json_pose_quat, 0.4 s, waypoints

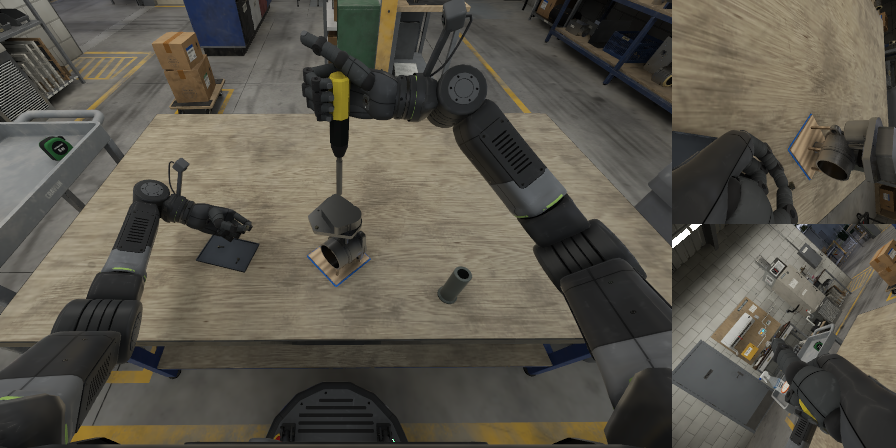R 449 47 1233, -57 82 0, 82 57 -1, 0, tips 66 95 80, 22 48 75, 5 45 76, -11 44 76, -29 47 75. L 479 218 887, -53 -84 -8, -61 32 72, 0, tips 19 -41 106, 19 -54 107, 7 -45 63, -10 -43 56, -22 -42 51. Base. Head 0 50. Camera 79 1 1413, 63 0 -78, 0 -100 0
{"right": {"position": [0.449, 0.047, 1.233], "rotation": [0.627, -0.331, -0.625, -0.327], "gripper": 0.000, "thumb": [0.066, 0.095, 0.080], "index": [0.022, 0.048, 0.075], "middle": [0.005, 0.045, 0.076], "ring": [-0.011, 0.044, 0.076], "little": [-0.029, 0.047, 0.075]}, "left": {"position": [0.479, 0.218, 0.887], "rotation": [0.676, 0.579, -0.450, 0.068], "gripper": 0.000, "thumb": [0.019, -0.041, 0.106], "index": [0.019, -0.054, 0.107], "middle": [0.007, -0.045, 0.063], "ring": [-0.010, -0.043, 0.056], "little": [-0.022, -0.042, 0.051]}, "base": [0.000, 0.000, 0.000], "head": [0.000, 0.871]}

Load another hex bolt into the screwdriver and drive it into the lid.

{"right": {"position": [0.446, 0.086, 1.235], "rotation": [0.625, -0.330, -0.627, -0.327], "thumb": [0.065, 0.096, 0.079], "index": [0.022, 0.048, 0.072], "middle": [0.005, 0.045, 0.072], "ring": [-0.012, 0.045, 0.072], "little": [-0.029, 0.047, 0.074]}, "left": {"position": [0.475, 0.185, 0.904], "rotation": [0.688, 0.466, -0.481, 0.280], "thumb": [0.018, -0.045, 0.103], "index": [0.019, -0.050, 0.105], "little": [-0.021, -0.042, 0.051]}}
